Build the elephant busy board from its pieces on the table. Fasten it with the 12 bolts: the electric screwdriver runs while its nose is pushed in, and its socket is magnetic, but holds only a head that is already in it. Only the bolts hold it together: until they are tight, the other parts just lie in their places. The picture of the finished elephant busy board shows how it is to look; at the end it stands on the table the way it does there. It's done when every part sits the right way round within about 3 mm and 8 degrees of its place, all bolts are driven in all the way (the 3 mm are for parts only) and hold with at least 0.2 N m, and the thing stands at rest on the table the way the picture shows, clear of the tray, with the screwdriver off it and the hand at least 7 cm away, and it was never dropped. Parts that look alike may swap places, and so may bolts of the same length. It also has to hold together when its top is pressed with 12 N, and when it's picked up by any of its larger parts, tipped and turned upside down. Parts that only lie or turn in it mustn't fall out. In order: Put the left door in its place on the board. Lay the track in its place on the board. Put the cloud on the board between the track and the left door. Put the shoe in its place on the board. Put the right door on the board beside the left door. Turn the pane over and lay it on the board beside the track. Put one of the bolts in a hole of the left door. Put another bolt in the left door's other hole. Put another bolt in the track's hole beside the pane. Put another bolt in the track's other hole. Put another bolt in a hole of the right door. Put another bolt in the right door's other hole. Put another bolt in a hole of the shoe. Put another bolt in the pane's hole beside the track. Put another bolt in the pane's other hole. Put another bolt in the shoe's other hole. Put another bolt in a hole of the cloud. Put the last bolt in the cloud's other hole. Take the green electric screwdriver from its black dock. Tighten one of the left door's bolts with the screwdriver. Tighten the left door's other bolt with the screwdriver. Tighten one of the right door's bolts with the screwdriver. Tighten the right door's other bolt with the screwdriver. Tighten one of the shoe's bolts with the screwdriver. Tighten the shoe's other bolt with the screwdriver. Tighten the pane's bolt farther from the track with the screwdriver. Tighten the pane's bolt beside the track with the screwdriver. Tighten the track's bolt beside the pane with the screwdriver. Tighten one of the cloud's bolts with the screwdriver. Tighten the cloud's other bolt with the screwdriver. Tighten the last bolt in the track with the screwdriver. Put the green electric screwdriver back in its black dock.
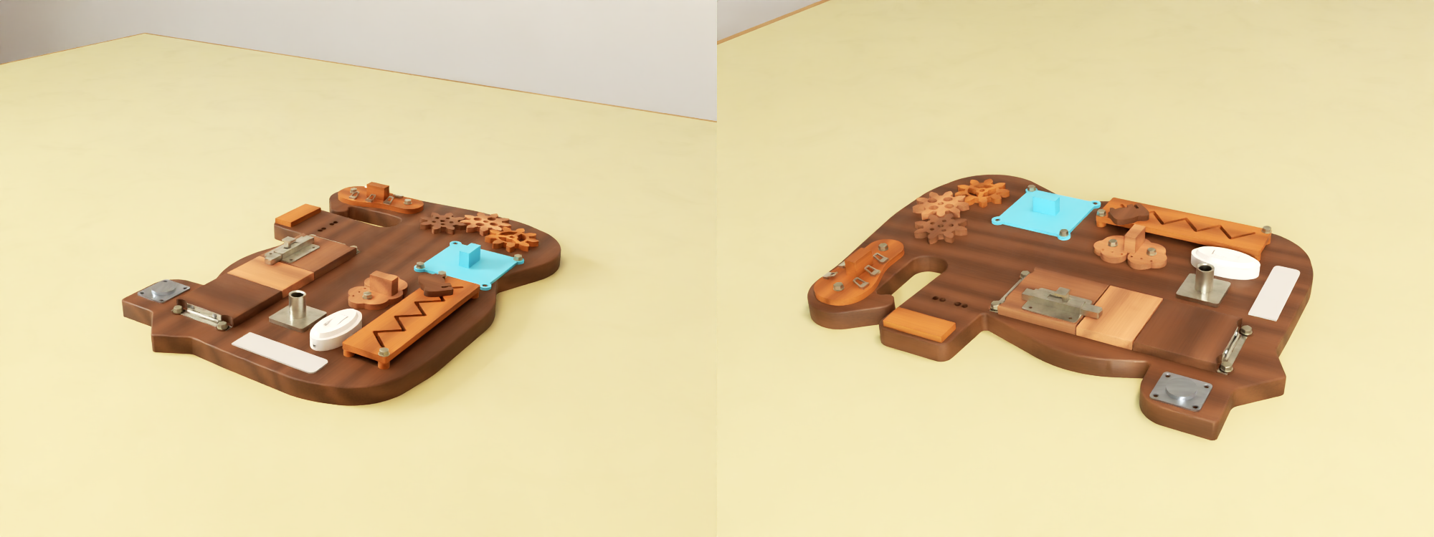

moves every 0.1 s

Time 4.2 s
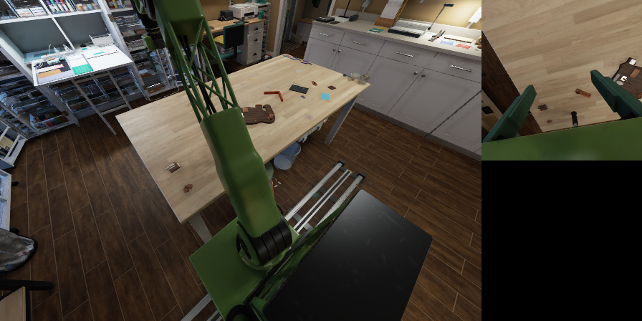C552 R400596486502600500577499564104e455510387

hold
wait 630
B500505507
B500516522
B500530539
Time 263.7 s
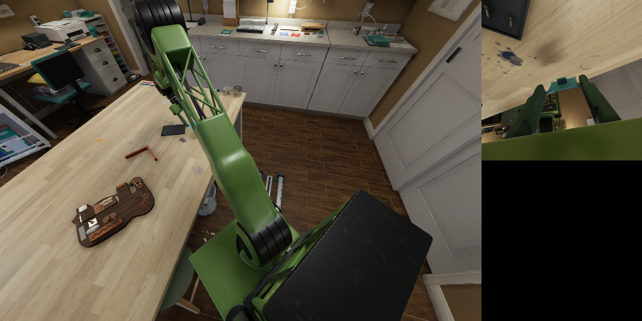C552 R426661449551578464558500581061e440532400

R470493481507480513500
R470492480507480513500
R470492481506480514500
R470492481504480514500
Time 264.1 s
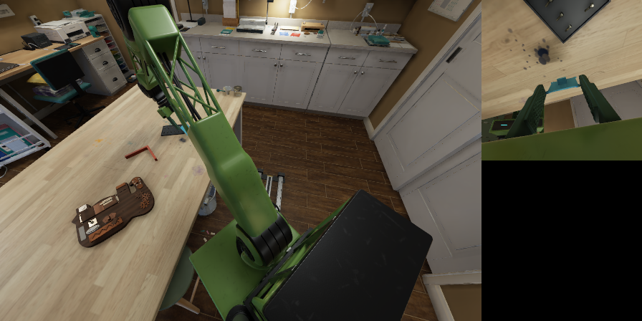C552 R413658441543590487531499595061e437519384

R470493481503480515500
R469494481502480515500
R469494480501480515500
R469496480500481515500
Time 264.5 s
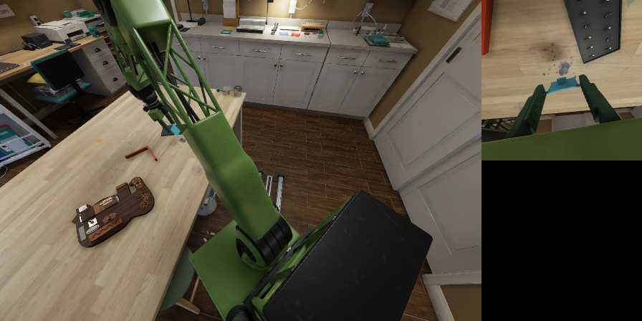C552 R399656433524597500501499600061e437510373

R469498479499480515500
R469500479497480515500
R469501479496480514500
R469501479495480514500
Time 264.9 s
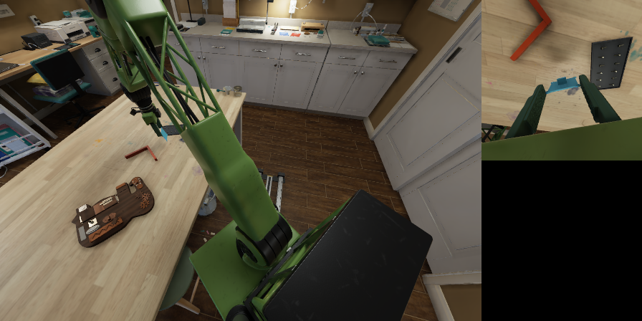C552 R385655424503600502472499596061e437506367

R469501478494480514500
R470501478493480514500
R470500477492480513500
R470500477491480512500
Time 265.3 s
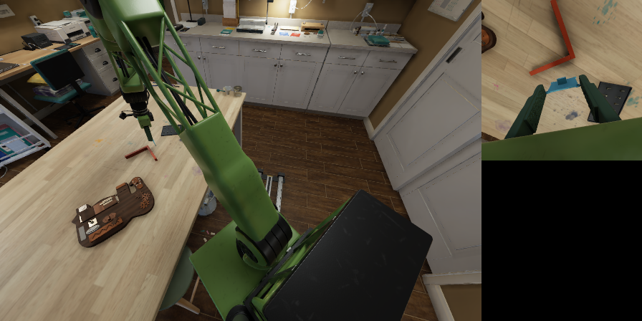C552 R372656414485598491445499583061e435506366

R470500477490480512500
R470500476489480511500
R470500476488480510500
R469501476487480510500
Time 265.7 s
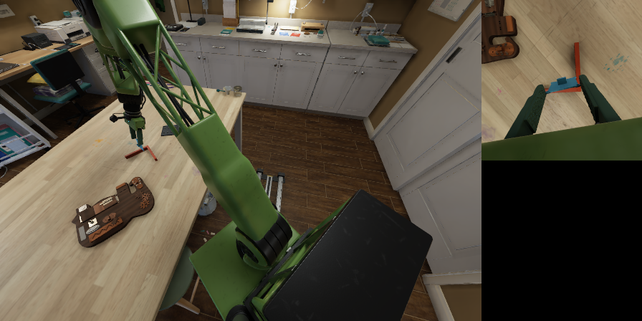C552 R359656404476593471423500564061e430511368

R470500476486480509500
R471500476486480507500
R473499476486480506500
R473499476485480506500
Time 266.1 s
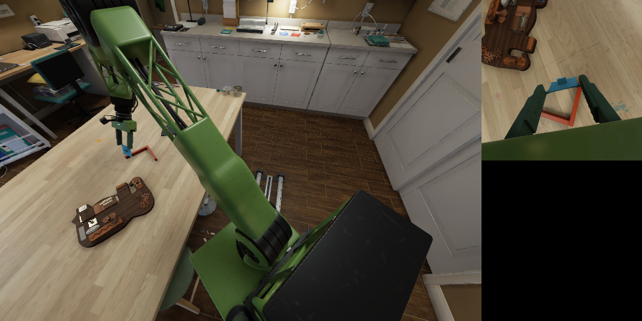C552 R346655394479583448407500538061e421521372

R473500477484480505500
R473500478484480503500
R474499477485479502500
R474499477485480501500
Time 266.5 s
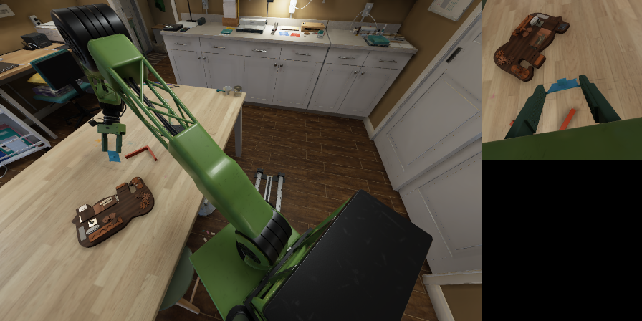C552 R336655385491570429401500513061e407536374

R475499478485481499500
R478499480486483498500
R483499485489487499500
R489499490493491499500
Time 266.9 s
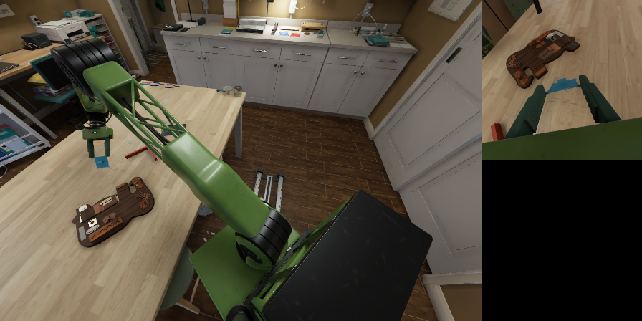C552 R325654375513554417401500484061e393552373

R495500495496495499500
hold
hold
hold
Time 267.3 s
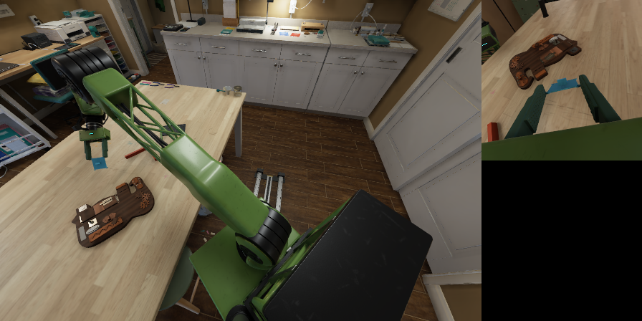C552 R324654374518551416402500480061e391556373

hold
B500500505
B500500517
B499500528
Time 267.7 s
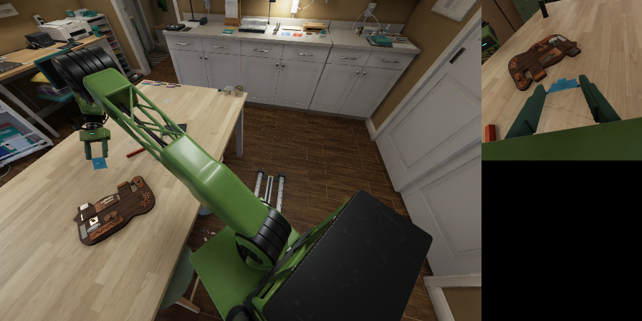C552 R324655374517551416402500480061e391556373

B499501529
B500501517
hold
hold
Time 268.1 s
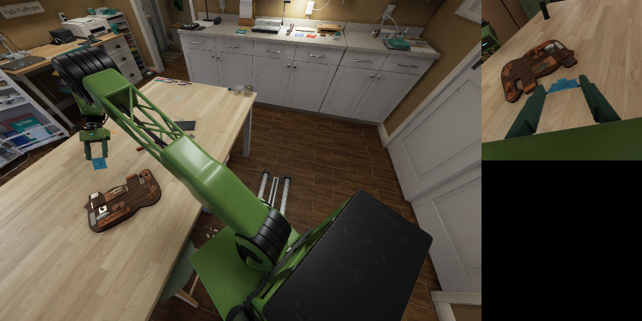C552 R324655374518551416402500479061e391556373

hold
hold
hold
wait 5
R500504500
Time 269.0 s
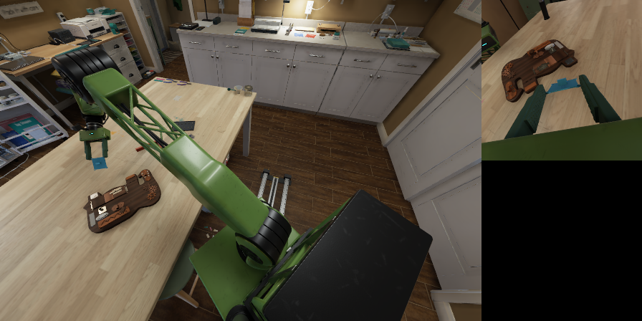C552 R324655374518551416402500480061e391556373

R501513501
R501523501
R501530502500501500500
R500529502
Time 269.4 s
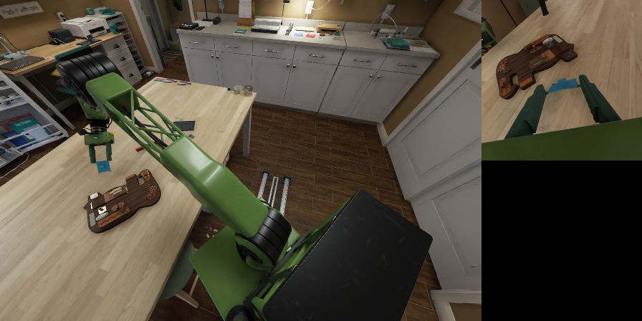C552 R324663374517551416402500480061e389561375

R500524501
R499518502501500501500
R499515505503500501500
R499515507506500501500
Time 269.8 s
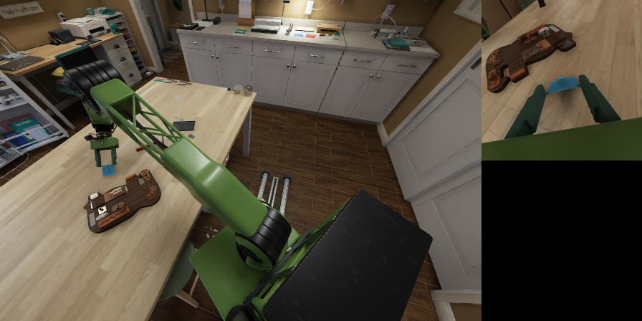C552 R324672376517553417402500480061e387566377

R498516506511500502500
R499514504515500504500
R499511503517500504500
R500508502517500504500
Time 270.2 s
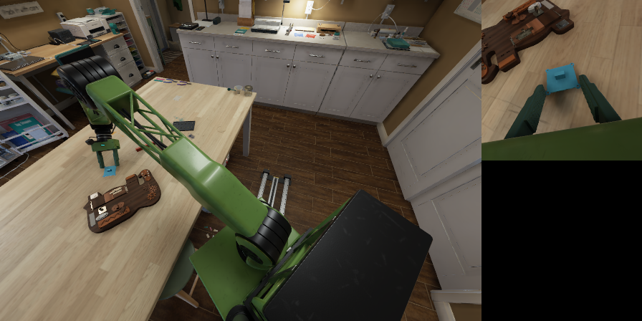C552 R323678378514568428402499480061e388560373

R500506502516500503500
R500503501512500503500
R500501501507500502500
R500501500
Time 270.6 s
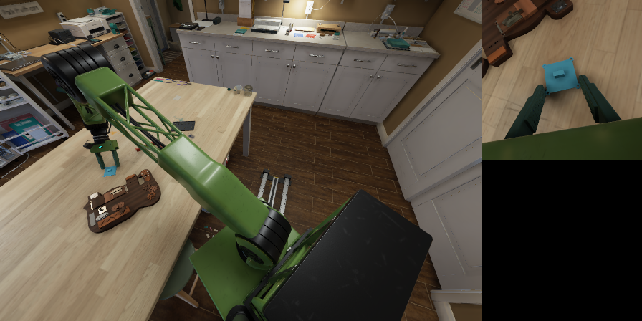C552 R323679378511580440402499480061e389553369

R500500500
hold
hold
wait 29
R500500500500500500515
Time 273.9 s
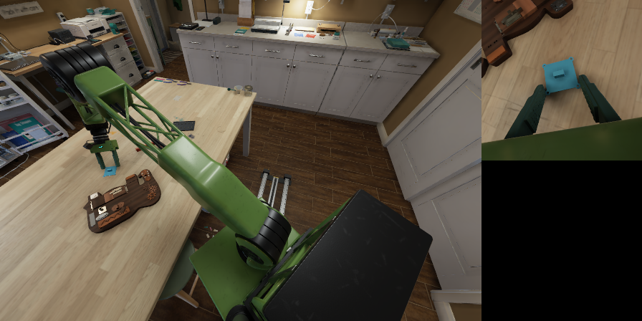C552 R324679378511580441402499480061e389552368

R500499500500500500511
hold
hold
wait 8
R500499500
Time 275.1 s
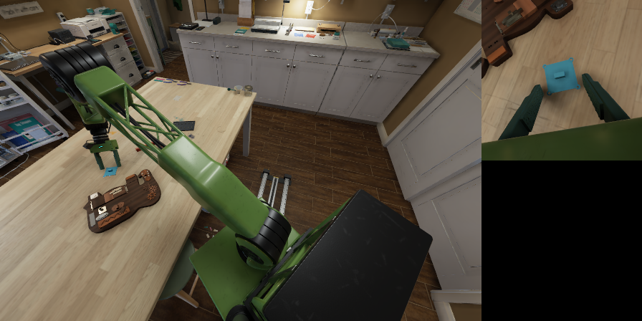C552 R324679378511580441402499480072e390552368

R499491501500501500500
R499482503501503500500
R498483510505511500500
R497490518509520501460
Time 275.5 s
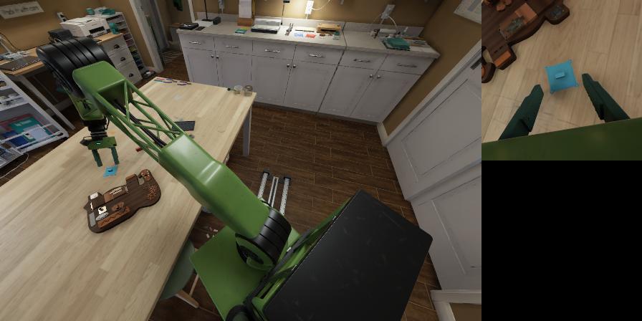C552 R323674379509581442401499484072e392547368

R496495524512525500500
R497496525513526499500
R496497525513526498500
R497496525512526498500
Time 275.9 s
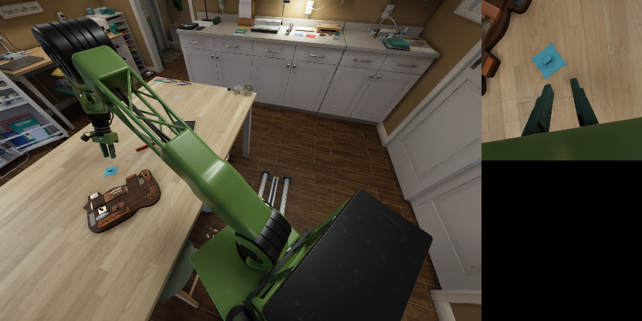C552 R322672391489591459403500525033e400538367

R497496525512525496500
R498497525512525495500
R497496525511526494500
R498496525510526493500
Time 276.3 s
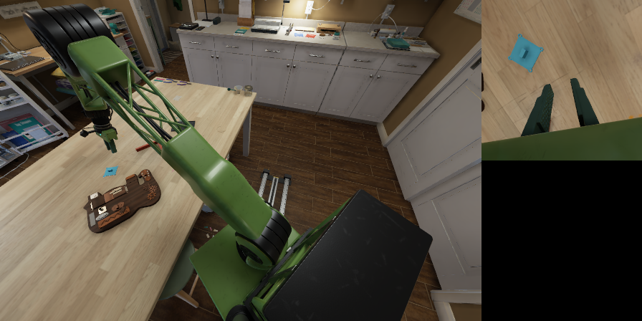C552 R321670403484597480419499559032e403533365

R499497525510526491500
R499496525509525491500
R499496523508524491500
R500497521506522491500
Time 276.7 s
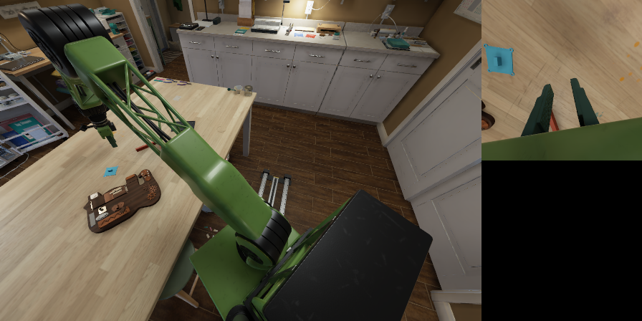C552 R321668413492600496447499585032e401533364

R500498516505517492500
R500499512503512494500
R500499506502506497500
hold
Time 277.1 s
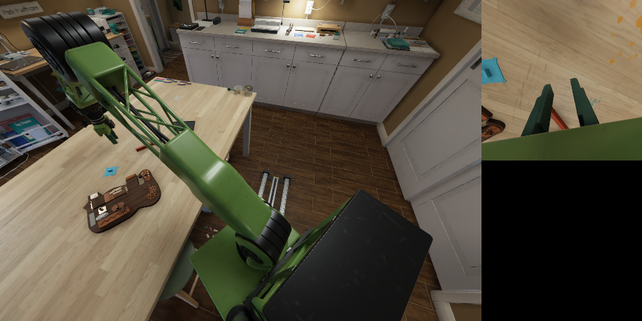C552 R322668419500600502464499593032e399536364

hold
hold
hold
B498504499
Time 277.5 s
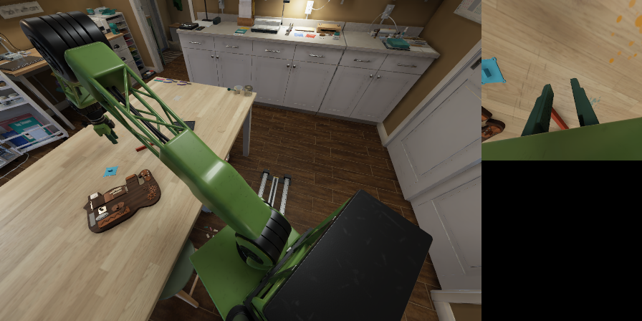C552 R321668419500600502463498593032e399536364

B493512495
B486522491
B480531488
B475539485
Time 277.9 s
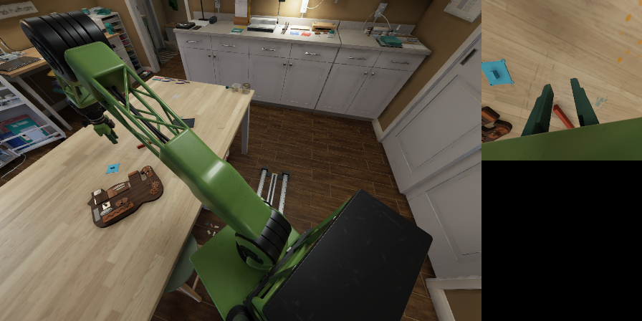C552 R322668419500600502463498593032e399536366

B470546482
B465551480
B462554479
B461554478
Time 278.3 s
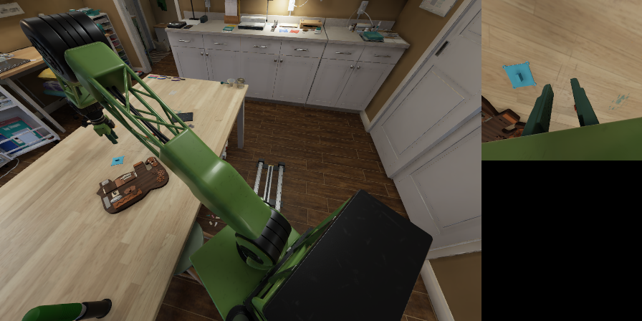C552 R322668419500600502463498593032e399536367

B461553478
B461551479
B463547481
B466541483
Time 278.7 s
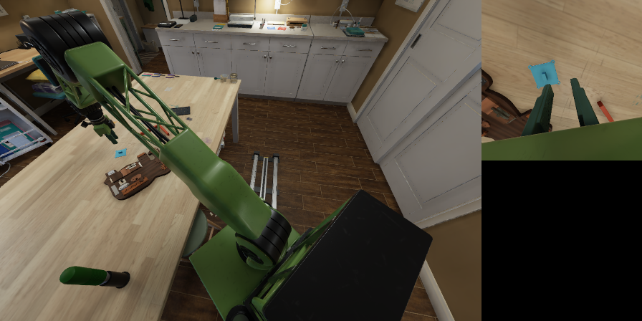C552 R321667419500600502463498593032e399536364

B471533485
B478526488
B485518492
B492509496
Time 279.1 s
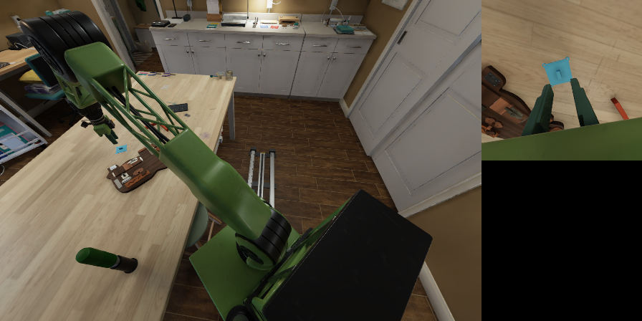C552 R321668419500600502463498593032e399536365

hold
hold
hold
hold
hold
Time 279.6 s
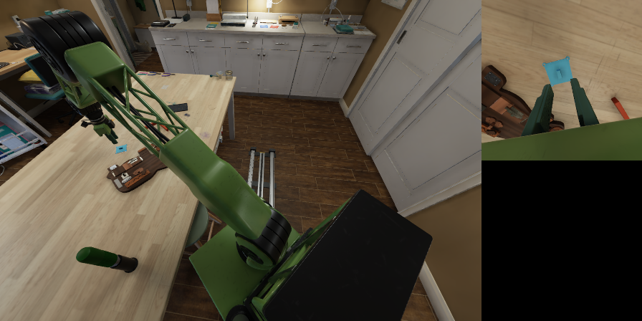C552 R322668419500600502463498593032e399536364

hold
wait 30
R500500500500500500486
R500506499
R499516498
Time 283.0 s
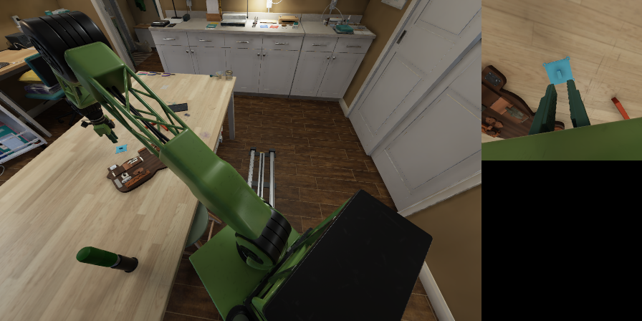C552 R321668419500600502463498593020e399536364

R499525497
R499528497
R499524498
R499518499
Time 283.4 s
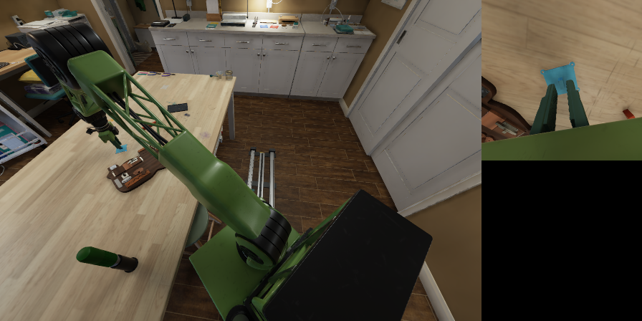C552 R321679417500600502463498593018e395542366

R500511499
R500505500
R500502500
R500501500499500499489
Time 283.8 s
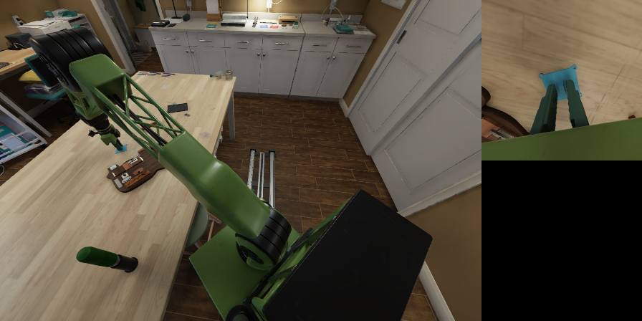C552 R321682417500600502463498593018e394543366

hold
R500500500500500500500
R500500500
R500500500500500500497
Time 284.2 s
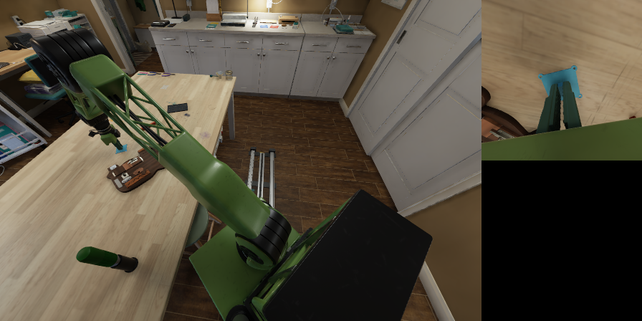C552 R321682417501600501463499593007e394544366

hold
hold
hold
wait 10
R500495500
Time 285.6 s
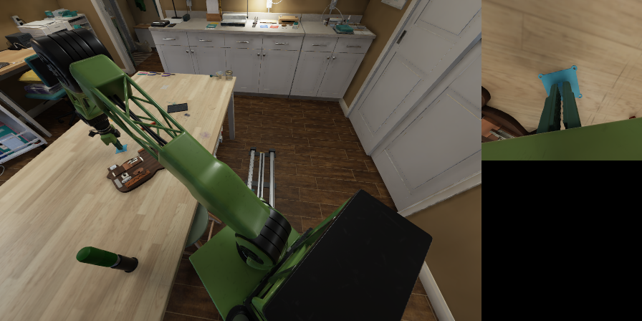C552 R321682417501600501463499593007e394544366

R500482500
R504472497500499500500
R516473491500496500500
R529482484500494500500
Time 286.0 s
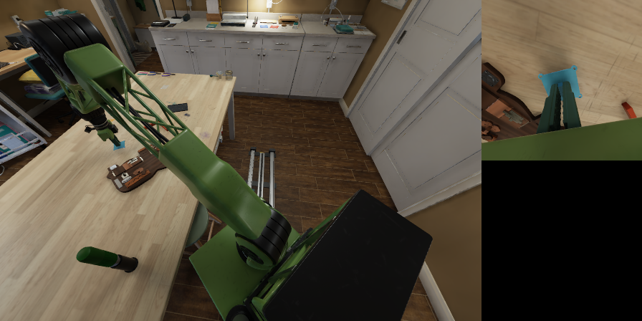C552 R325672415501600502460499592007e398537364

R539491479500493500500
R544497476500492500500
R546500475500491500500
R547500475499491499500
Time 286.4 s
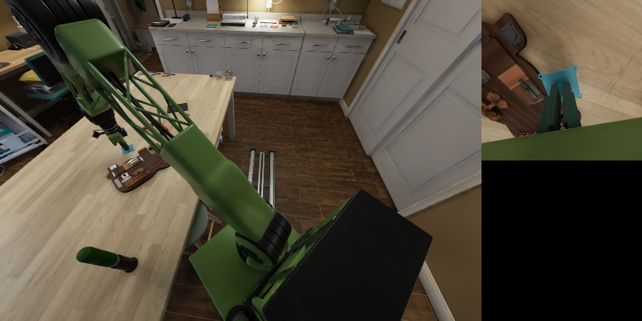C552 R344671404500600502449498586007e407523359

R547500475499491499500
R547500476500491499500
R547499476500491499500
R546499476499491499500
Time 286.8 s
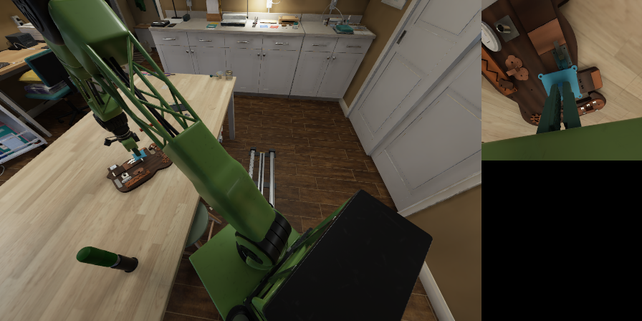C552 R363671393500600502438499578007e416513355

R546499475499492499500
R544501476500492499500
R538506479500493500500
R529510484499495500500
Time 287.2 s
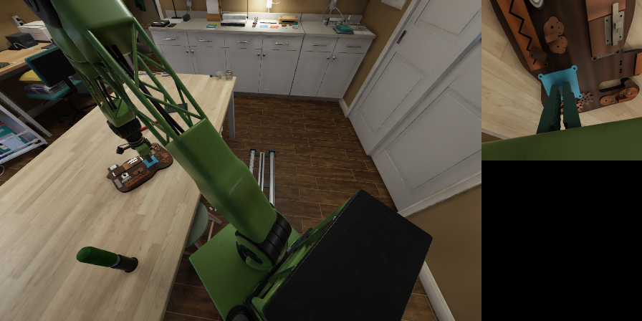C552 R381673384500600502430499571007e423506352

R515515492499497499500
R504516498500499499500
R500510500
R500502500
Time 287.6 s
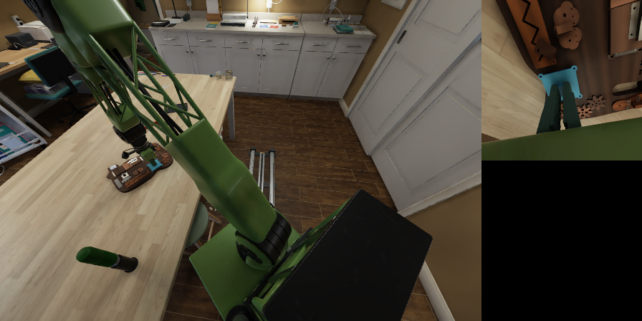C552 R383677382501600501428500570007e421508353

hold
hold
hold
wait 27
R500502500
